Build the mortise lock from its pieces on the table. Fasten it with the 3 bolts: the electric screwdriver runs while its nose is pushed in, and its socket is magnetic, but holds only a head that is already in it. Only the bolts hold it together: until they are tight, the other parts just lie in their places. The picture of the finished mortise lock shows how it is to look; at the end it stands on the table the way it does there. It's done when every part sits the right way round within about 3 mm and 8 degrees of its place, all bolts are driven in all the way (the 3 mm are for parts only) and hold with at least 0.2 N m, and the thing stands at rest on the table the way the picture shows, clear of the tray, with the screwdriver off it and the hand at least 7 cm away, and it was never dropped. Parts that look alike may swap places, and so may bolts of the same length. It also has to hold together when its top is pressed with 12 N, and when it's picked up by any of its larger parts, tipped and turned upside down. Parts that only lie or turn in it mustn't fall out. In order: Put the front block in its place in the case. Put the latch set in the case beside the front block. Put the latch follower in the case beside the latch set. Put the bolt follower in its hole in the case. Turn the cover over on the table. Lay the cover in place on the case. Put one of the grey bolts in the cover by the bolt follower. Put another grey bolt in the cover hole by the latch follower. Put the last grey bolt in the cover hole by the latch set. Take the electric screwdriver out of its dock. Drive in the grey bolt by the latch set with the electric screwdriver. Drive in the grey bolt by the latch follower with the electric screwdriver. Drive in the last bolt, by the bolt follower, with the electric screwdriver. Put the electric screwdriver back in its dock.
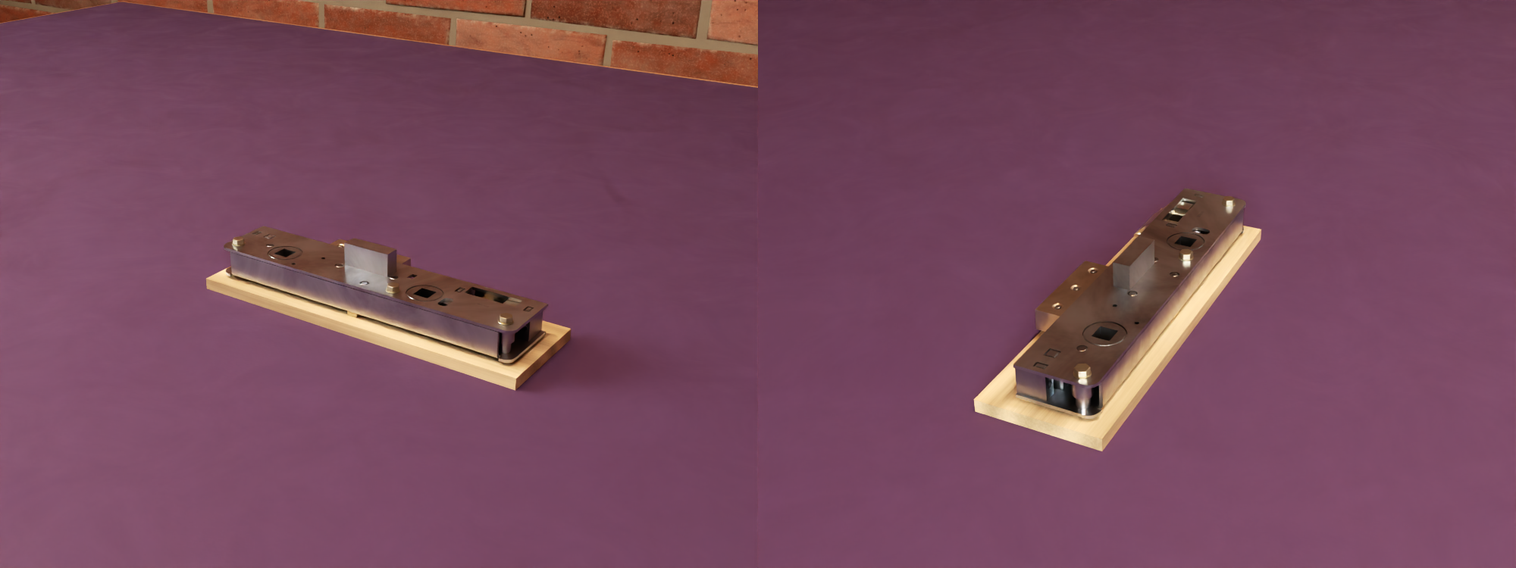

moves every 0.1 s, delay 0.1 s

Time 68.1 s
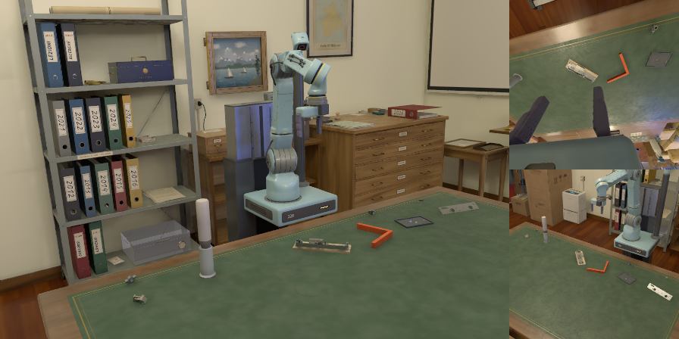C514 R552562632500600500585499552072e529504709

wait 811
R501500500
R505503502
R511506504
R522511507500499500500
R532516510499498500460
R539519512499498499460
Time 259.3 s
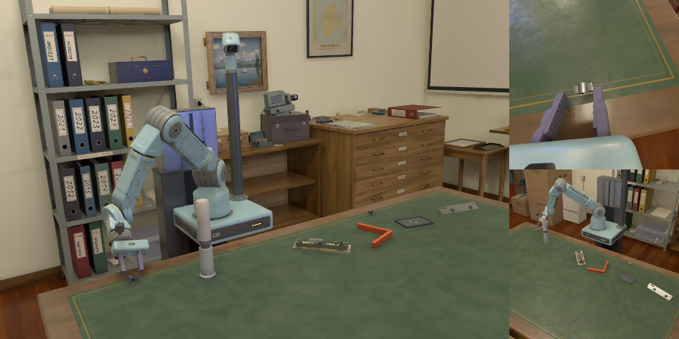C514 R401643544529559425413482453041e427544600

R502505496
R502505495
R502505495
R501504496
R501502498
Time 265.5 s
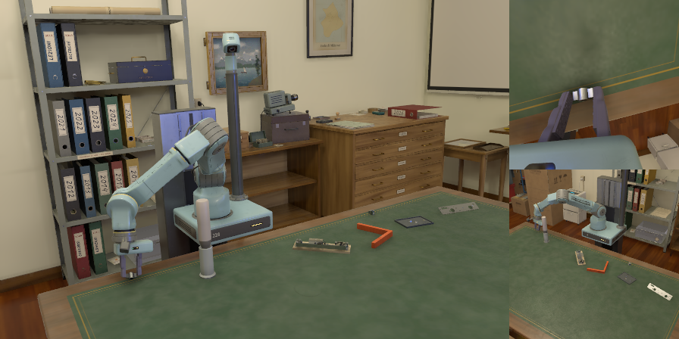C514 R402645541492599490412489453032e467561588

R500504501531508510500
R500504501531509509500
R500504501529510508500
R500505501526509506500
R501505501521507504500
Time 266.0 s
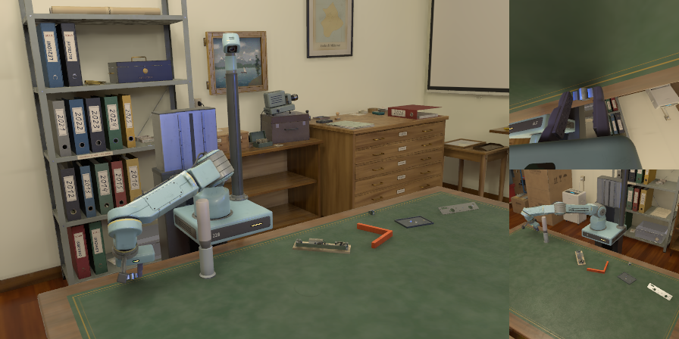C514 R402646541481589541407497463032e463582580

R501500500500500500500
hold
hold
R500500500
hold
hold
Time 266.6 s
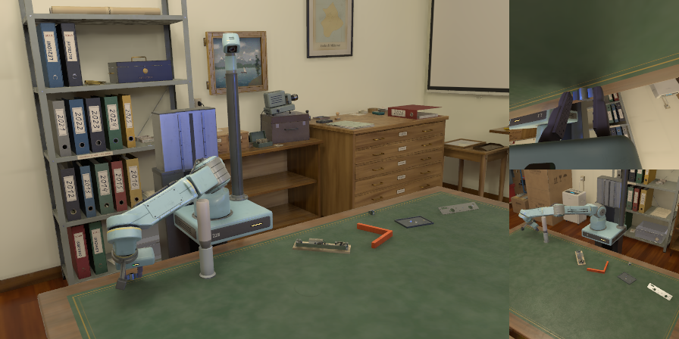C514 R402646541480589542407497463032e463582580

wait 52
Re496493501
Re491486502
Re488483503
Re487483504
Re486484504
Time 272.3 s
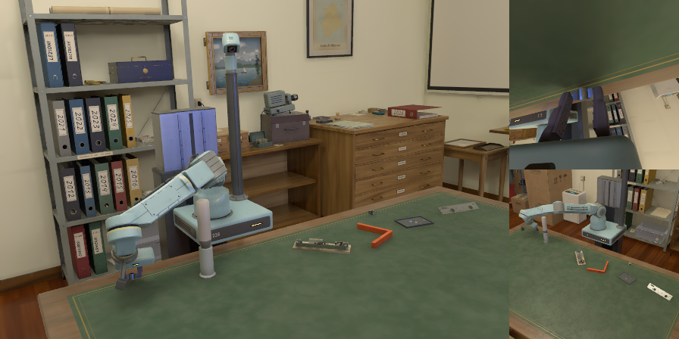C514 R402646541480589542407497463032e459575581

Re485485504
Re485486503
Re485487503
Re484488504
Re484490504
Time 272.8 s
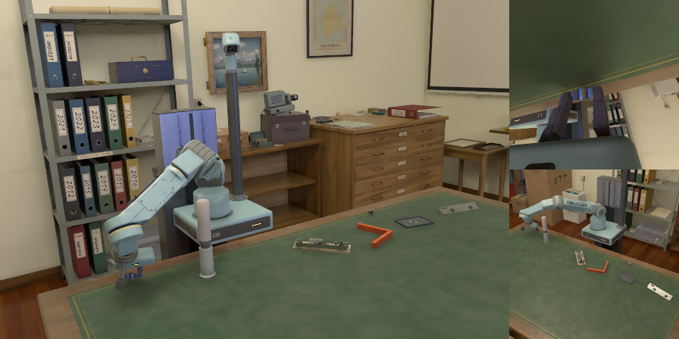C514 R402646541480589542407496463032e450568584

Re483490504
Re483492504
Re483493504
Re482493504
Re482494504
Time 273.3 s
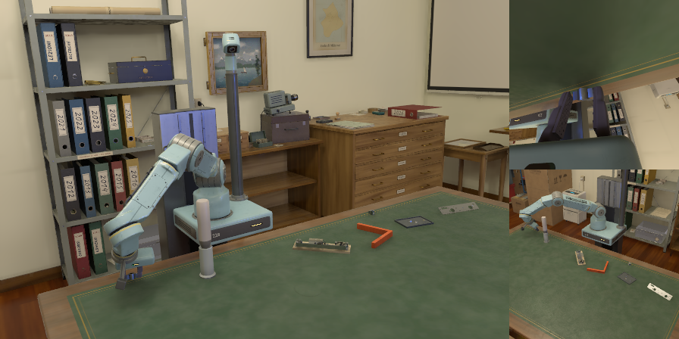C514 R402646541480589542407496463032e441563586

Re482495504
Re484497504
hold
hold
hold
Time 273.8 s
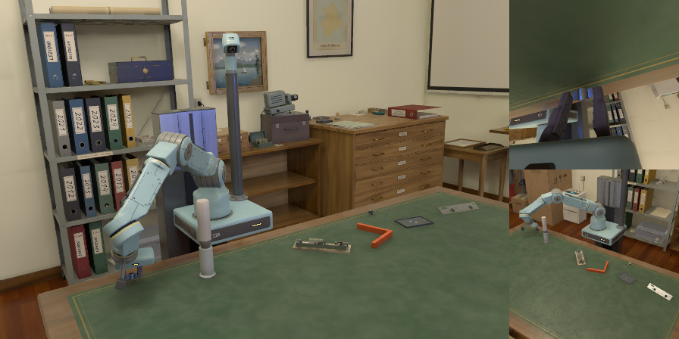C514 R402646541480589542407497463032e435562588

hold
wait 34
R500500500502501500500
R500501501505502500500
R501504501508503501500
R500505501510503502500
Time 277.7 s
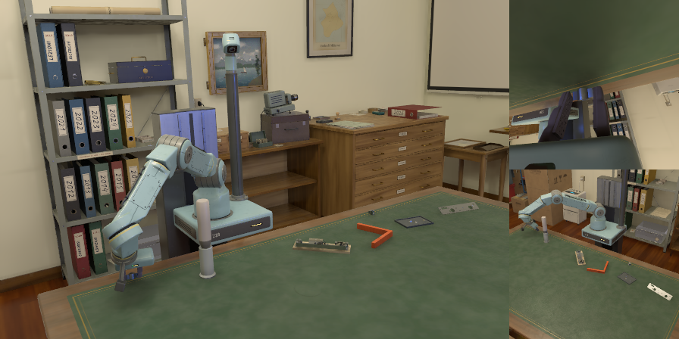C514 R402647541481584550406499466032e435566585

R500505501509503502500
R500504501506502501500
R500503500
R500503500
hold
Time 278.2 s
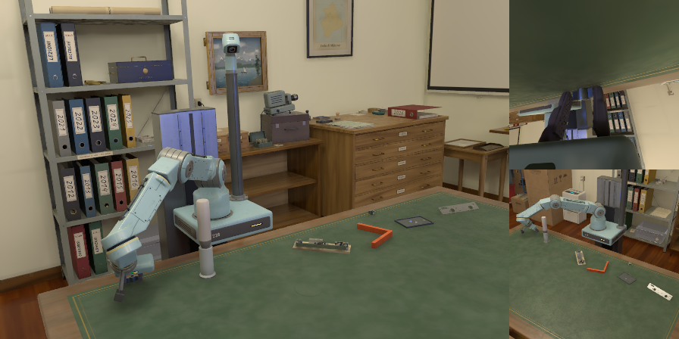C514 R402648541481580557405500468032e436574583

R500501500500500500514
R500501500500500500508
hold
hold
hold
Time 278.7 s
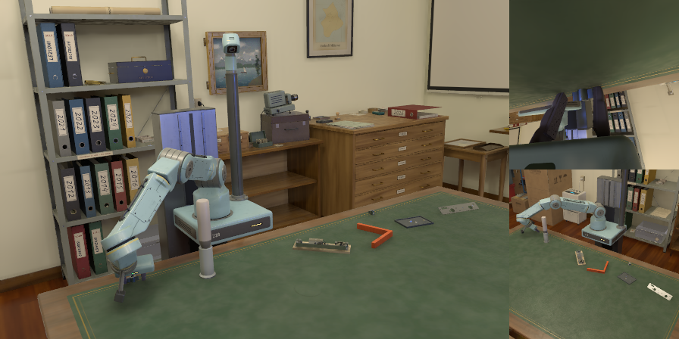C514 R402649541481580557405500468040e436574583

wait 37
R500498499
R500495497
R500493496
R500491497
R501488497
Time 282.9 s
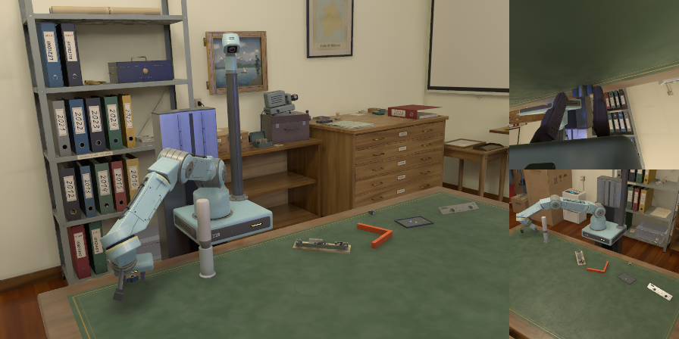C514 R402646540481580557405500468040e436574583

R501487498499500500500
R500488500496500499500
R500490503490502497500
R501492505485503495484
R501495506480503493500e487454524
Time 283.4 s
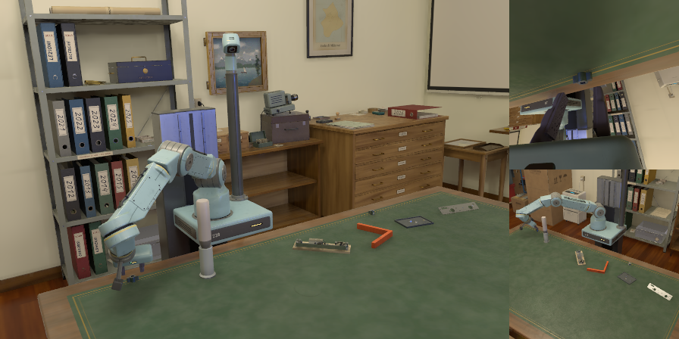C514 R402640540485586548405500470040e435562588

R502498506477503493500
R501499506476504493500
R502501505477503493500
R500503505481502494500
R500505503487502496500
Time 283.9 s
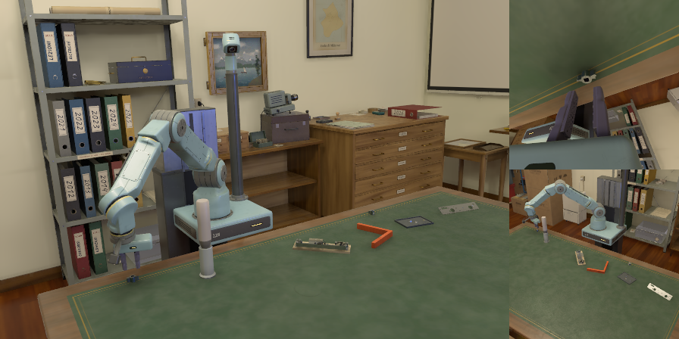C514 R403640544498600510403500476024e428541602

R500506501493501498500
R500505501
R501503500
hold
hold
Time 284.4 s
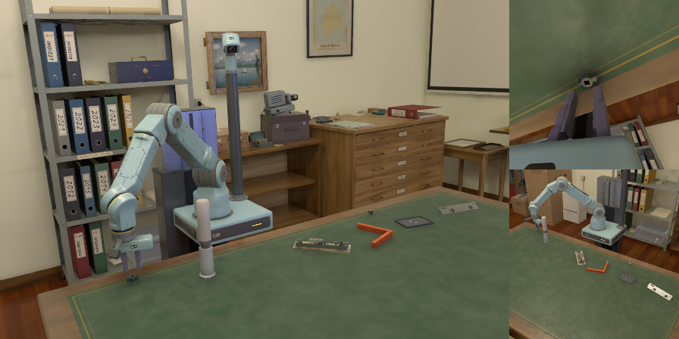C514 R403642544501600501403501477024e426540603

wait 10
R500501500
R500503500
R500504500
R500505500500501500500
R500505500
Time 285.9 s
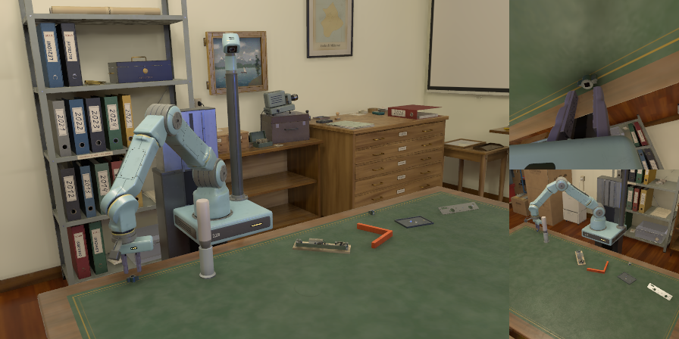C514 R403644544501600501403501477024e426541603

R500505500
R500504500
R500504500
R500503500
R500503500
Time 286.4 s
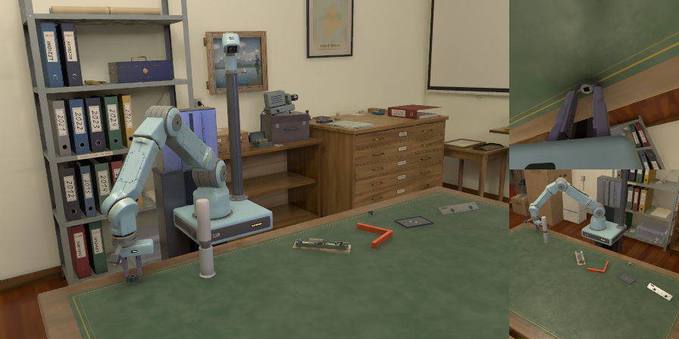C514 R403646544501600501402501478024e426542602

R500502500
R500500500
hold
hold
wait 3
R500500500500500500490
